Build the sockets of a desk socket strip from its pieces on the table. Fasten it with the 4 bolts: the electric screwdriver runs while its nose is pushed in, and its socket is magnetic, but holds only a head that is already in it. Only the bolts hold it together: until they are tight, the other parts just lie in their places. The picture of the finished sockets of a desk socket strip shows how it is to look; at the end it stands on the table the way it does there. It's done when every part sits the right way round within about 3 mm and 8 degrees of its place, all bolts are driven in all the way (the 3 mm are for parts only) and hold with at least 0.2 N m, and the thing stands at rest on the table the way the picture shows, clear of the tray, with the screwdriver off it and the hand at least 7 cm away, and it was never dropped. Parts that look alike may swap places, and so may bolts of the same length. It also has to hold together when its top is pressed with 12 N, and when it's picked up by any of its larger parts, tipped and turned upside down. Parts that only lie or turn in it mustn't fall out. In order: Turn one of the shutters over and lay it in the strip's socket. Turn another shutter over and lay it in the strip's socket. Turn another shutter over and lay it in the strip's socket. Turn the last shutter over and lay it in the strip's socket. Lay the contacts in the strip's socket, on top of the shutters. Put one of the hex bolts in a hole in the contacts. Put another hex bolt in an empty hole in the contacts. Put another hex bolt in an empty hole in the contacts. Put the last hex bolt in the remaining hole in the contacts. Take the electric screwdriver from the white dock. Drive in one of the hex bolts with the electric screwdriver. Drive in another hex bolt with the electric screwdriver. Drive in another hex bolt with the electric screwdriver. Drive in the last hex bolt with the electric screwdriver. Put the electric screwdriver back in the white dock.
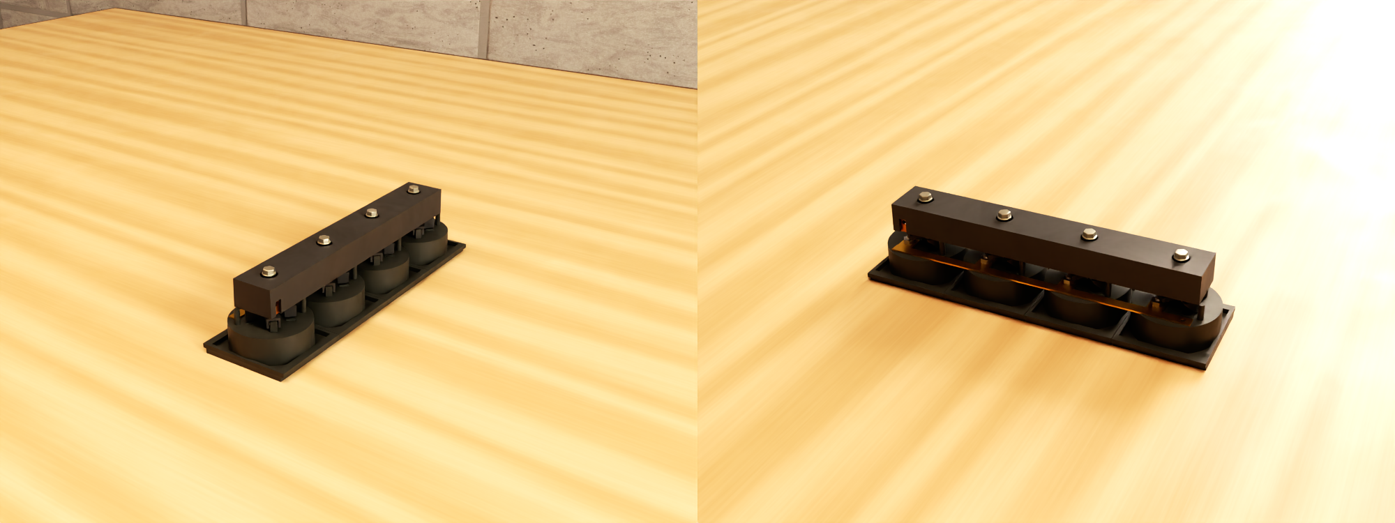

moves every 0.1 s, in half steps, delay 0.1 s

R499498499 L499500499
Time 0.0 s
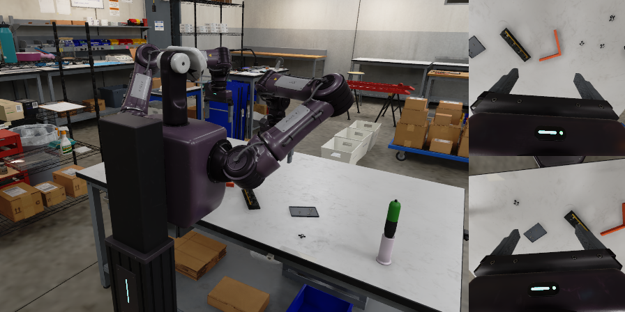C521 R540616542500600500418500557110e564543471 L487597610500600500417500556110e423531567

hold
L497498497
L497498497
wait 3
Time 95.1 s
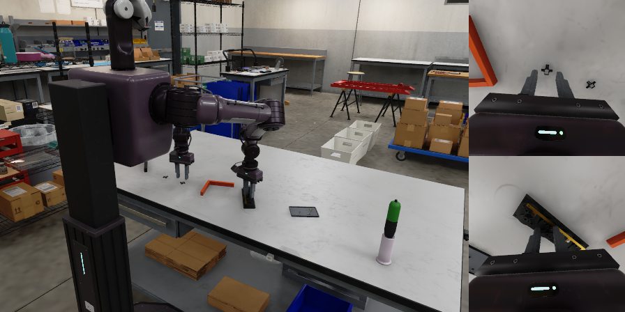C521 R522677586501600501430500571024e531570521 L443676630500600500406500535036e378571625

R497502500500502500500
R497502500
hold
hold
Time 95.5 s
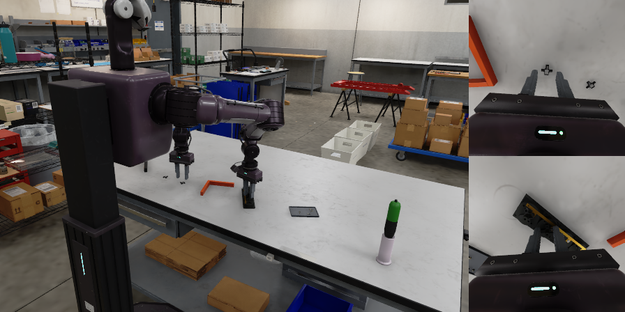C521 R521677586501600500431500572024e530570522 L443676630500600500406500535036e378571625

hold
R496502498501500501515
R496502498501500501509
hold
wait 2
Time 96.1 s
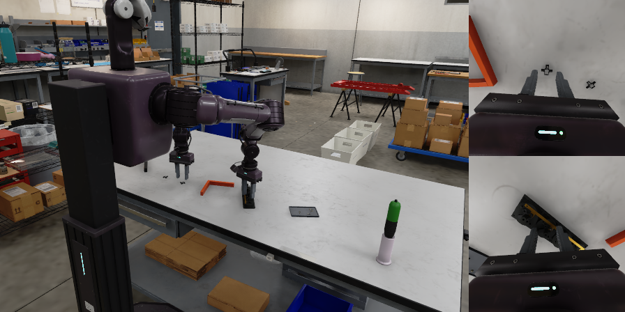C521 R521678586500600501431500572037e530570522 L443676630500600500406500535036e378571625

R499492499
R499484499
R500474500
R500464500
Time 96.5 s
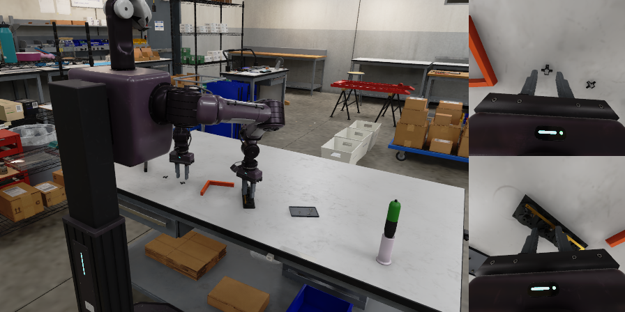C521 R521676586500600501431499572033e531569521 L443676630500600500406500535036e378571625

R496456498
R497456497e503476500
R500466497
R499478496
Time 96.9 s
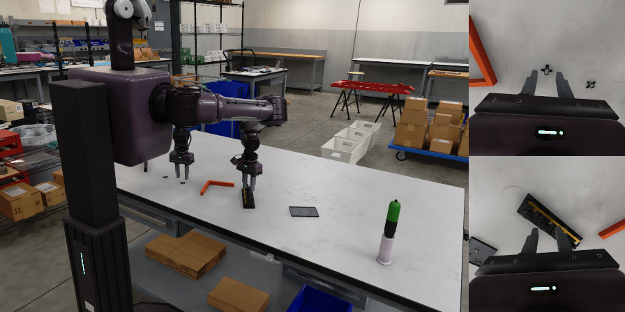C521 R521668586500600501431499572033e532565520 L443676630500600500406500535036e378571625

hold
hold
R499498499
hold
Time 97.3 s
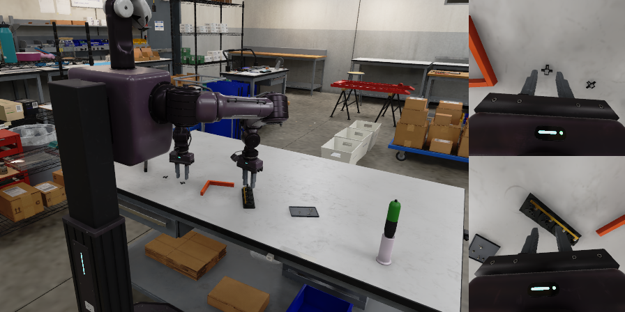C521 R521665586500600501431499572033e533563519 L443676630500600500406500535036e378570625

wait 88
L499500499
L499504499
L499508499
L499508499
L499508499
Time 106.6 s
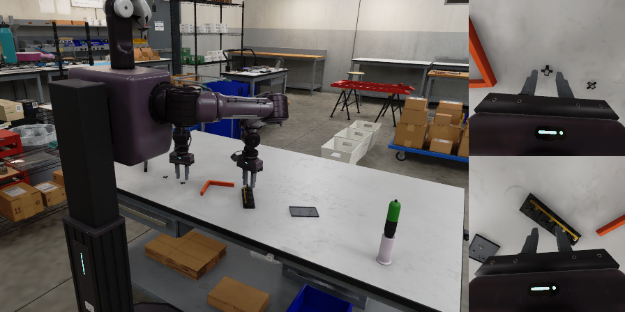C521 R521665586500600501431499572033e533563519 L443678630500600500406500535036e379571625

L499508499
L497508497
L497508497
L499508499500502500500
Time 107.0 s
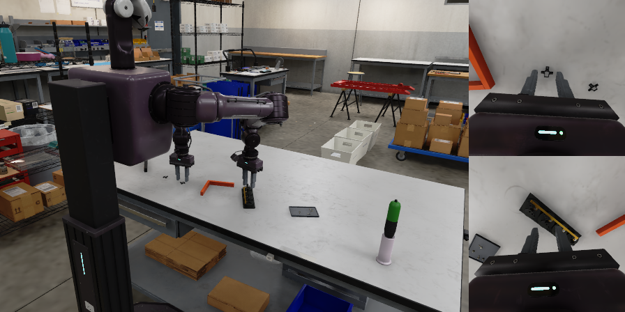C521 R521665586500600501431499572033e533563519 L443679630500600500406500535036e379572624

L499508499
L497508500
L497506500
L499506499
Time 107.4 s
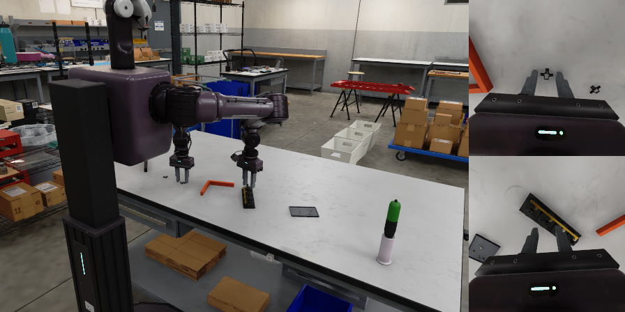C521 R521665586500600501431499572033e533563519 L443682630500600500407500536036e380573624

L500506497
L500504497
L499502499
L499502499
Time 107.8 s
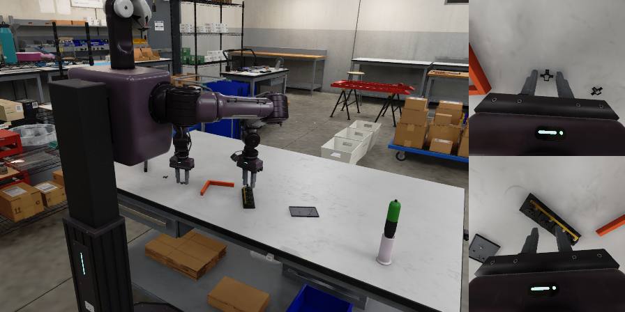C521 R521665586500600501431499572033e533563519 L443683630500600500407500536036e380574624

L499504499
L499498499
hold
hold
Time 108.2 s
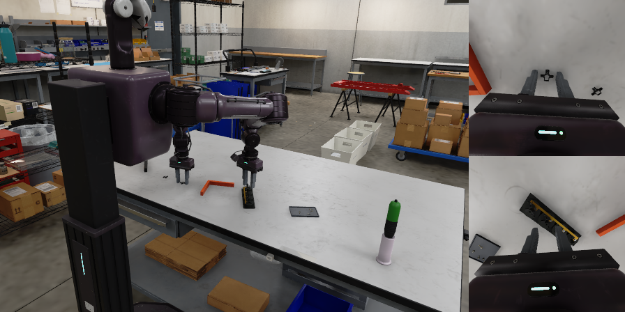C521 R521665586500600501431499572033e532563519 L443683630500600500407500536036e380574624

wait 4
L499500499
L499500499500500500477
hold
hold
hold
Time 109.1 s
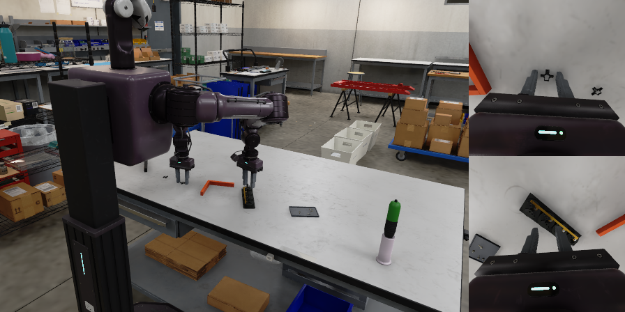C521 R521665586500600501431499572033e533563519 L443683630500600500407500536036e380574624

hold
hold
hold
L496496498
L496492498
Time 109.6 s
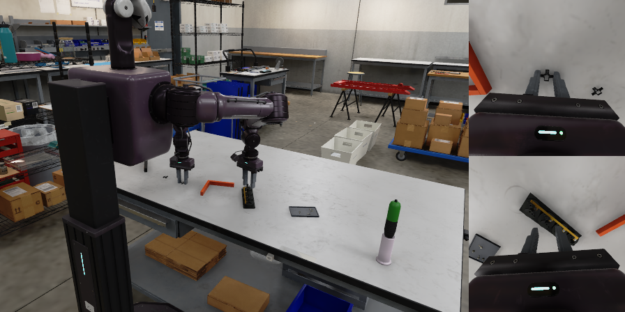C521 R521665586500600501431499572033e532563519 L443683630500600500407500536025e380574624

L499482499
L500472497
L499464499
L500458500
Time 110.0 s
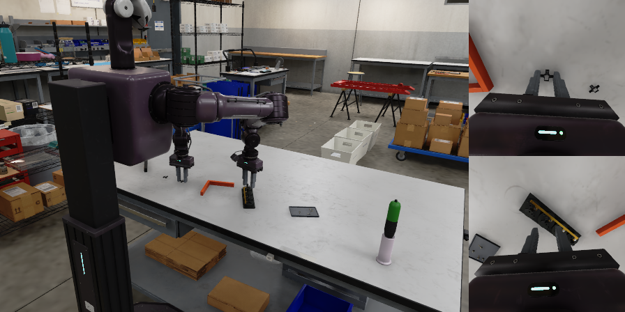C521 R521665586500600501431499572033e533563519 L443680630500600500407500536025e379573624

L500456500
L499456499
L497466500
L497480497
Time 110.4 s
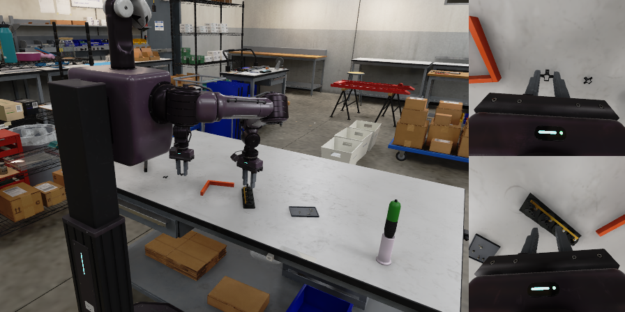C521 R521665586500600501431499572033e533563519 L443670630500600500407500536025e377569625

hold
hold
L499498499
L499498499
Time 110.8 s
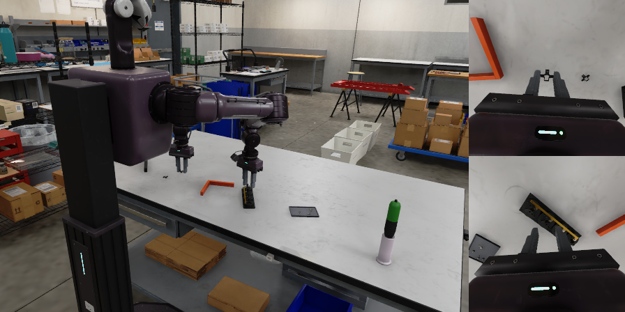C521 R521665586500600501431499572033e532563519 L443668630500600500407500536025e376567625

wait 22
R496496498500498503500 L499498496500502497500
R489494497502496509500 L503494489500506492500
R482488495505494517500 L508490482499514484500
R468480492507488531500 L513482469500524473500e450492499
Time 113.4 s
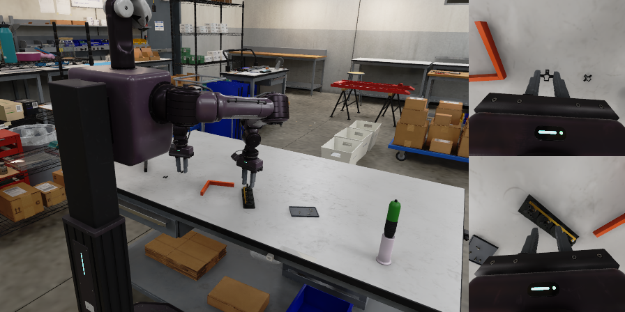C521 R519664585493600502429493570033e534563517 L444667628506600500409505541025e372567626

R455474493512482543500 L519476458500532462500
R447468492515478552500 L522470450502538452500
R442466491517476557500 L525466444505542446500
R439462493522478559500 L525464442508542444500
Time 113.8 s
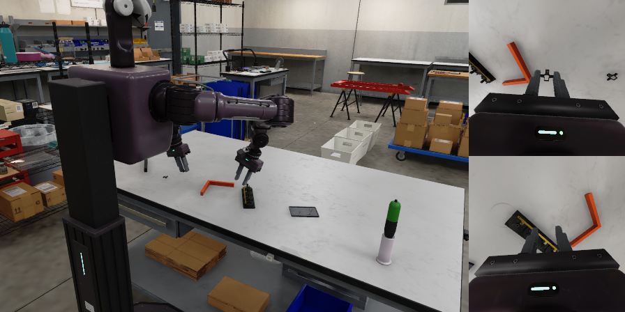C521 R508657584456590508428459556033e536565509 L449661618538593495430532564025e354567623

R441460492524480559500 L524464443512540442500
R444460489526482558500 L523462446518538443500
R444458486529484558500 L523460446521536443500
R442456488530486556500 L522460444524532443500
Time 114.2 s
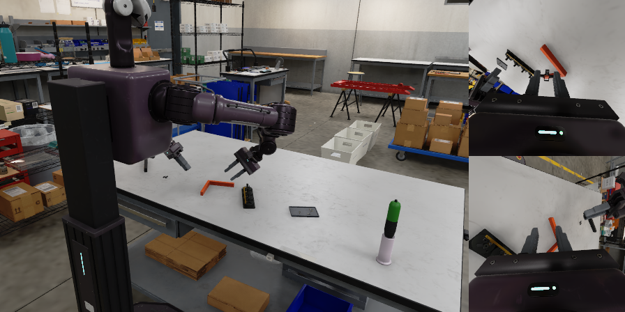C521 R497650582425564514444426537033e537569504 L454654607567574490464544583025e341569618

R445456488530486556500 L518458443526528440500
R448458491530490556500 L516458444531524439500e485524487
R448460491529494552500e490540498 L516458444532518440500
R449466492527496544500 L515458445534514439500
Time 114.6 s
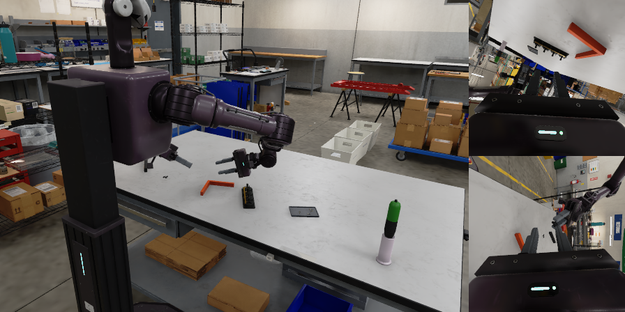C521 R484639580403519517483402510033e535579502 L459644594592537486503529596025e334574613

R452474495520496533500 L515460448532512443500
R456484500512498519500 L520468454529508452500
R463490504505500509500 L527474461523504463500
R474496502501500504500 L531484472514502476500
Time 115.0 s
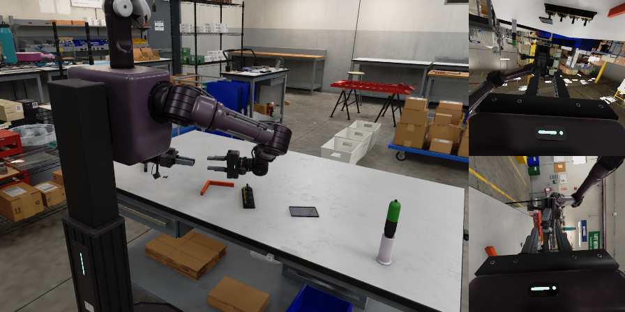C521 R475635580401501516499400500033e532585501 L463637584599505484516504599025e339584613

R484498501 L531492480508502488500
L523496490
L514498495
R497498497
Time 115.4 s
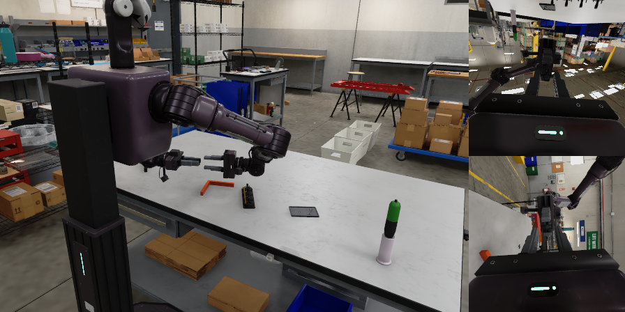C521 R473635581401500516500400500033e532586501 L469635582599500483517500599025e343588613

hold
hold
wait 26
R496500498
R494500500
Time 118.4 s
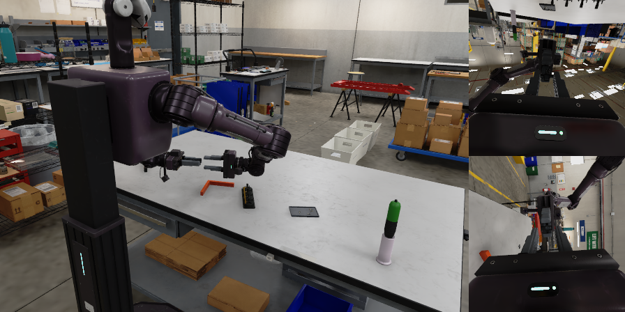C521 R473635581401500516500400500033e532586501 L469636582599500483517500599025e344589613

R490498501500502500500
R486498502499502501500
R483500502
R481500503
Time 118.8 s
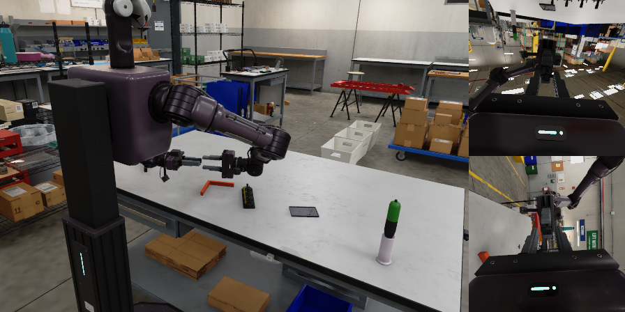C521 R471635581401499517501400500033e532587500 L469636582599500483517500599025e344589613

R483498502499500499500
R487498501
R493498498
hold
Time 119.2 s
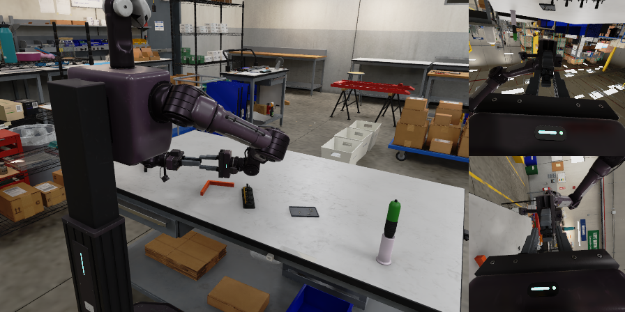C521 R468636582401500517500400501033e531589500 L469636582599500483517500599025e344589613

hold
R499498499500500500479
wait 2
R499500499
hold
